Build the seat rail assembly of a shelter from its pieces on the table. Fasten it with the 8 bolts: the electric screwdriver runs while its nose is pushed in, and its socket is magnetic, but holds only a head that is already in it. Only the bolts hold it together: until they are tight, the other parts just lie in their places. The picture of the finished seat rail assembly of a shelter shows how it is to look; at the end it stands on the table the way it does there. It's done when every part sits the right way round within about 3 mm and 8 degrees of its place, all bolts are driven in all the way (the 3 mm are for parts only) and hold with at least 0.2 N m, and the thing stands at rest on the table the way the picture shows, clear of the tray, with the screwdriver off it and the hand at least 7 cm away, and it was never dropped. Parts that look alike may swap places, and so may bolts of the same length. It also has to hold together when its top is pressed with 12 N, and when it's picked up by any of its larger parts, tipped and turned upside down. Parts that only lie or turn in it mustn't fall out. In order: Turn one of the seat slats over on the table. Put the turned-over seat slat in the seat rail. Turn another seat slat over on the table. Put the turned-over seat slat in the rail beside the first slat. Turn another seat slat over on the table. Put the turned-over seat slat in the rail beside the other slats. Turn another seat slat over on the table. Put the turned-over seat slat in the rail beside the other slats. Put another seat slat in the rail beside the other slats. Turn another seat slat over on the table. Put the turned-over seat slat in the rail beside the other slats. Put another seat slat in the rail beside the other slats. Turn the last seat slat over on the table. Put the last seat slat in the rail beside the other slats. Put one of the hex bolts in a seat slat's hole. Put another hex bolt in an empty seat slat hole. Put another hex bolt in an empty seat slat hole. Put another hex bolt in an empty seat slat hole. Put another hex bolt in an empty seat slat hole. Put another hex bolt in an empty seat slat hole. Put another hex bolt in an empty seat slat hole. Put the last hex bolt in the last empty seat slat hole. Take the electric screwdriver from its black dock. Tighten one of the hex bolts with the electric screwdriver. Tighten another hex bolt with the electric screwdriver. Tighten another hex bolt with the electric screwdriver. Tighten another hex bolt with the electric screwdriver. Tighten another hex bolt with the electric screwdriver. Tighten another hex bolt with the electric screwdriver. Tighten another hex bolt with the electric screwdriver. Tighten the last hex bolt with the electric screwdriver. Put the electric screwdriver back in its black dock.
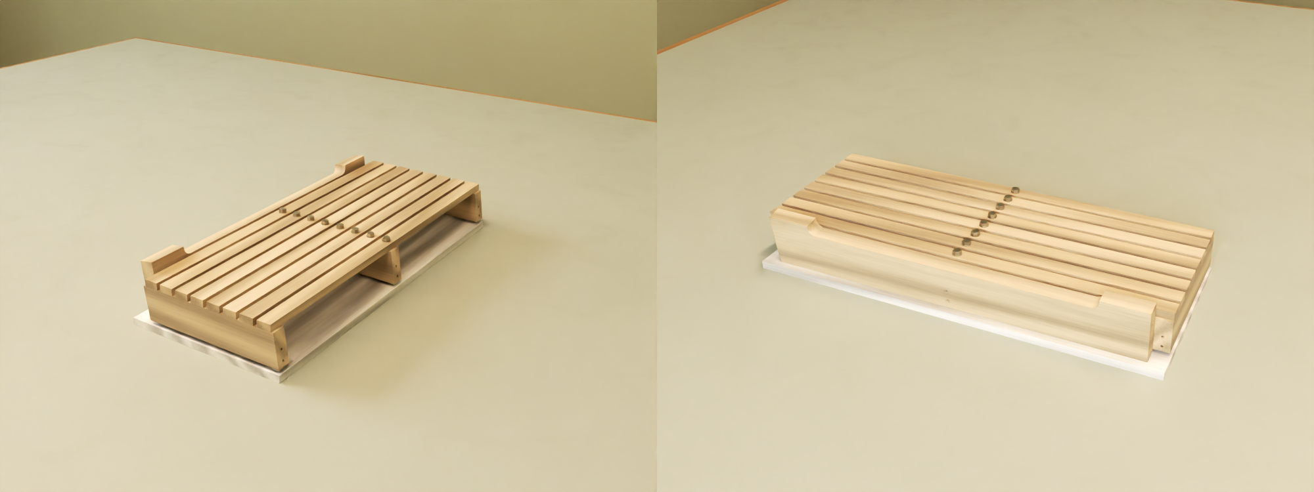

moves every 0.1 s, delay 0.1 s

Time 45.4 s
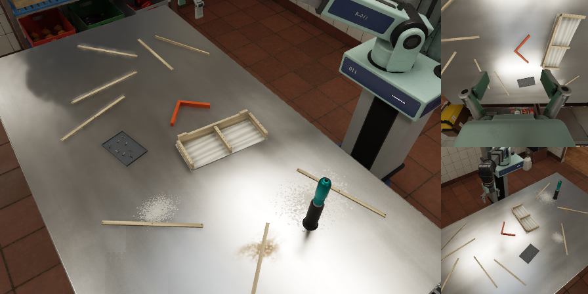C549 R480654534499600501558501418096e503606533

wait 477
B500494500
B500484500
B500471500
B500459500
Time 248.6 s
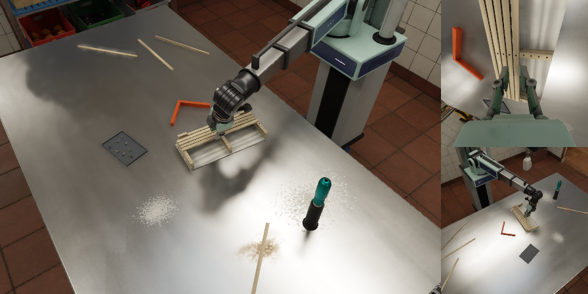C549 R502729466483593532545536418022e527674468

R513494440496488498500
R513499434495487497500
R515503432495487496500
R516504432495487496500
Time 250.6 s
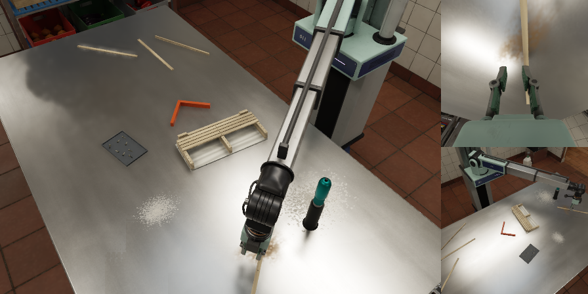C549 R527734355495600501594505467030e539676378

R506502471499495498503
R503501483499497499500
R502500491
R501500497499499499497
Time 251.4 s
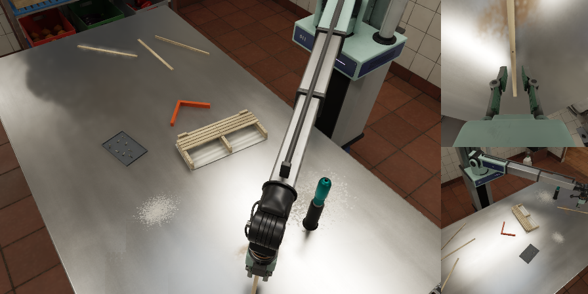C549 R530735343499600499597500474029e539677367

hold
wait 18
R500502500500500500497
R499507501
R499513502500500500495
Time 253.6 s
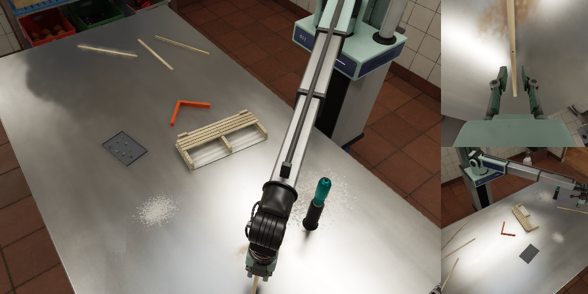C549 R530735343499600500597501474029e539677367

R498516502500500500505
R498516502
R498515502
R499513502
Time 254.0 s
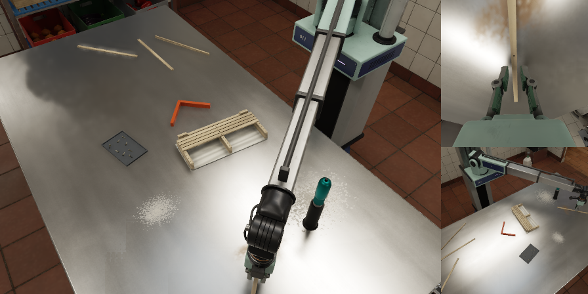C549 R530741344499600500597501474024e538682368

R499511501
R500509500500500500503
R500507500
R501505500500500500496
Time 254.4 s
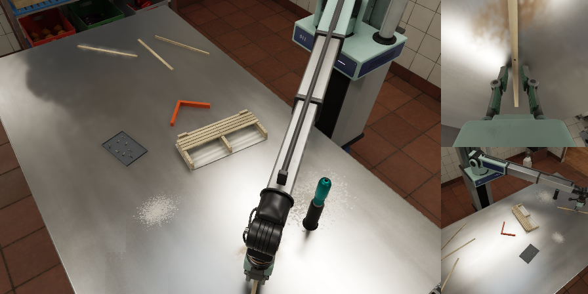C549 R529744344499600500597501474027e538685368

hold
R501501500500500500481
hold
hold
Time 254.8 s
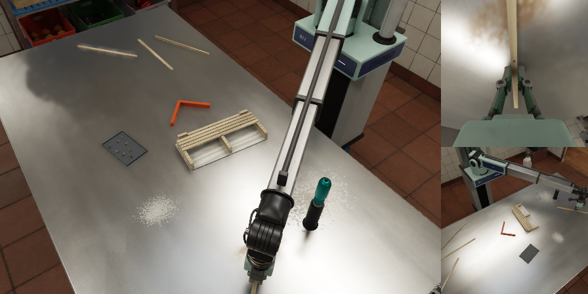C549 R530745344499600500597501474011e538686368

hold
R500501500500500500496
R500501500500500500504
hold
hold
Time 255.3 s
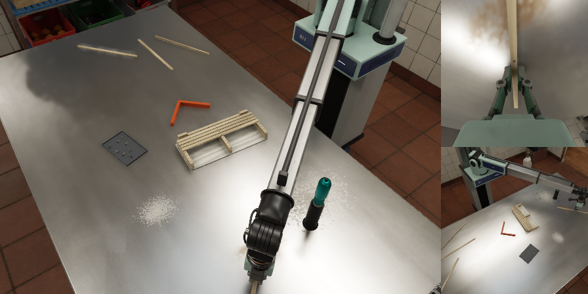C549 R530745344499600500597501474011e539686368

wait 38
R500499500
R499492501
R499481501
R498464502
R496452504
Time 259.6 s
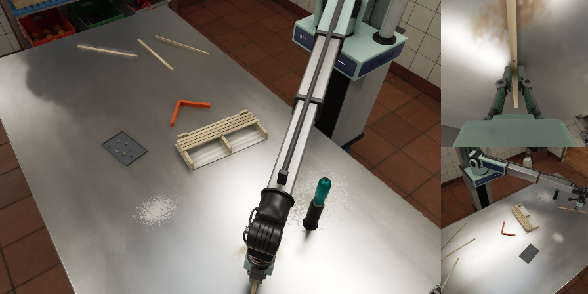C549 R530743344499600500597501474011e538684368

R493444511
R490443518499500499500
R487447526498500496500
R486454531494498492500
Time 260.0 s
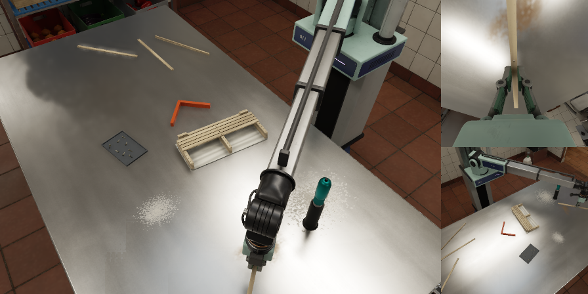C549 R527723348500600499597500474011e535664374

R488465531488493487500
R490473528482489482500
R492478527478487480500
R491480528475487480500
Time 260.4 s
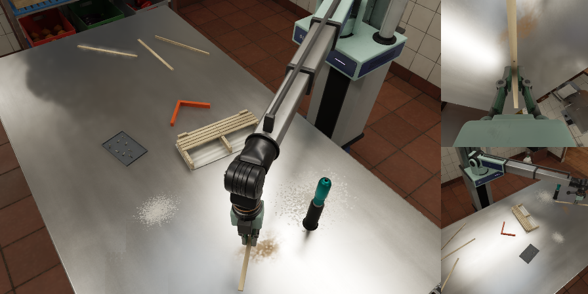C549 R523712357513599488597485481011e527657387

R490480532472488481500
R488481535470489482500
R485482539468491484500
R482482542467494486500
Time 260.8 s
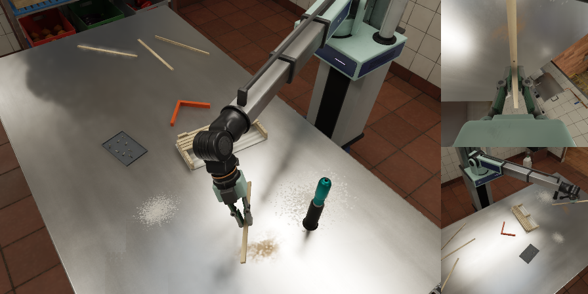C549 R520704369540583460591459507011e508659417

R480481546466497487500
R480481548466499489500
R480481550465502491500
R481483550465504492500
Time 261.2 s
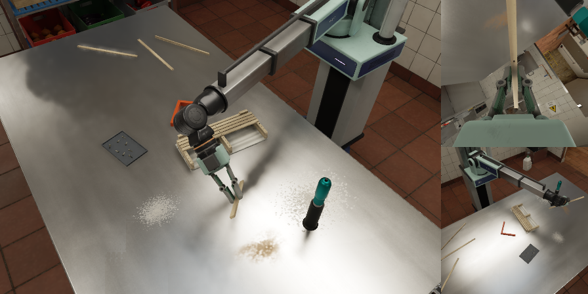C549 R513698385552555435584454528011e498668445

R481483549466506494500
R481484547469508495500
R482485541473509497500
R483487534478508497500
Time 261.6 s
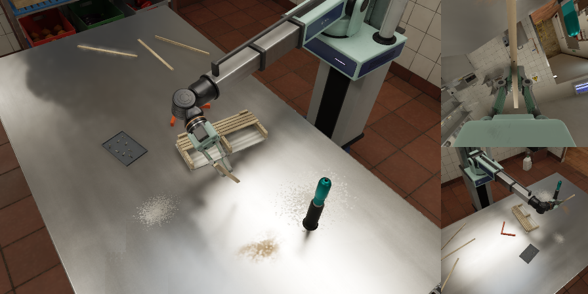C549 R507693400551526418583460538011e496677464

R487489524484506498500
R491493516489505499500
R496496509
R499498504
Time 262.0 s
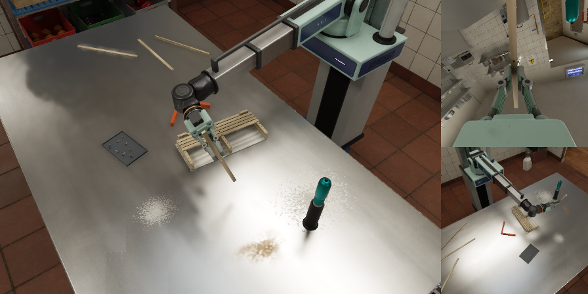C549 R502689409544506410585466540011e496683477

hold
hold
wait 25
R500496501
R502488503
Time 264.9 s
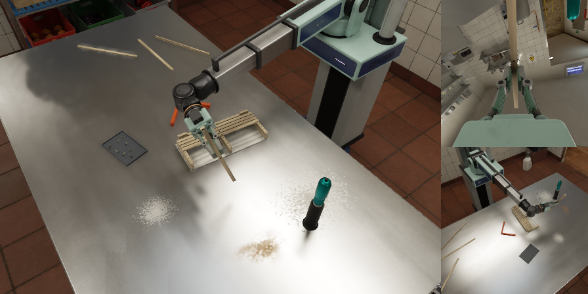C549 R502688410543504410586467539011e496684478

R503484507500499503500
R504487512502498509500
R504495515504497518500
R504502516506494526500
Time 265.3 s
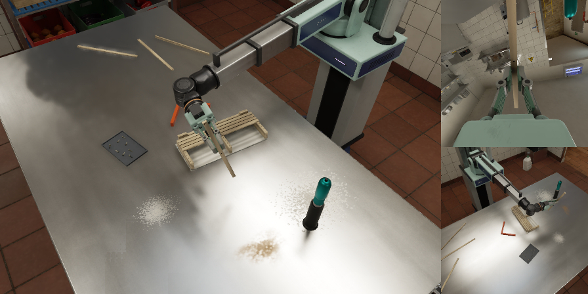C549 R503684413543508410587472540011e497677481

R505507518507492531500
R505512521508490533500
R505515524509488534500
R506516526510487534500
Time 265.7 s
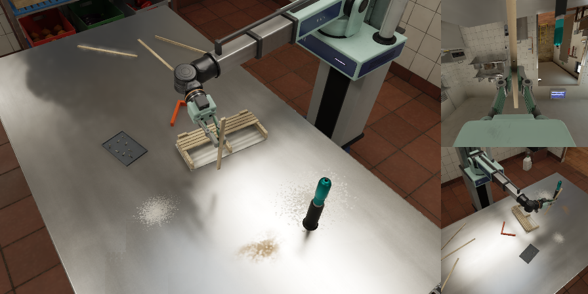C549 R505686418545527415589496545011e498670483

R506515527511485533500
R506515528511484532500
R506515528512483531500
R507515529512482530500
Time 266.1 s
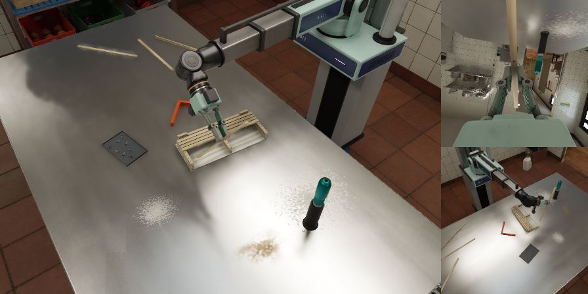C549 R507692429541557429573526563011e503660485

R507514529513481528500
R506514529514480527500
R505514529515478526500
R505515529517477525500
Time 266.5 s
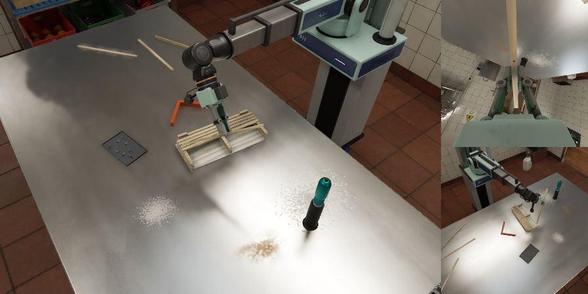C549 R509697439532579448546535581011e510654485

R505515529517477524500
R504516530518476522500
R504516530519476520500
R504515530521475519500
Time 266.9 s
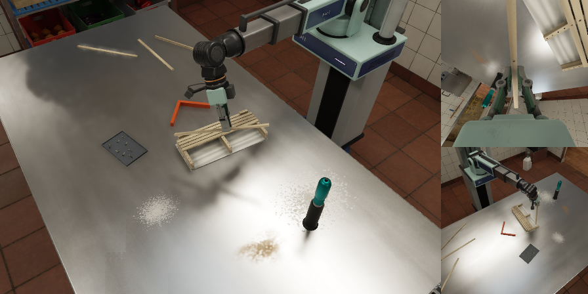C549 R511702447520593469517528595011e516651482

R504514528522475517500
R503513524523474516500
R502513520524474514500
R502512516525474513500
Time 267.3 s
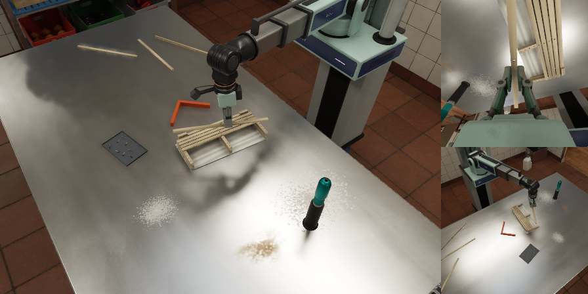C549 R512707457505600497484504599011e525652477

R503514516524477511500
R504520518522482508500
R504527520517488506500
R504533520510493503500
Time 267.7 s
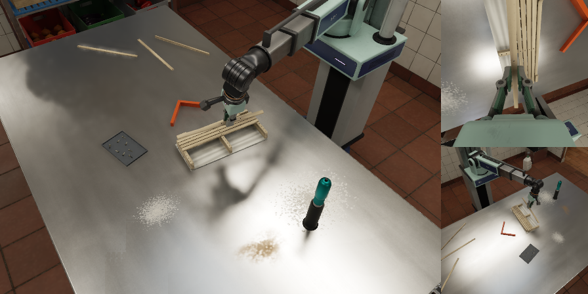C549 R513712463488596524459473587011e534658469

R504537517
R503537512
R502533507
R501527504
